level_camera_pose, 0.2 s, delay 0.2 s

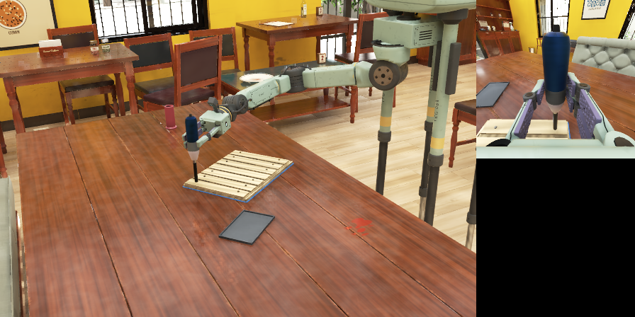R -161 537 1419, -51 18 -84, -85 -1 52, 37. Base. Camera 690, -2 39 92, 100 5 0
R460634605449518416415499552037 B500500500

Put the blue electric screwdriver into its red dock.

R460635605449519416415499552020
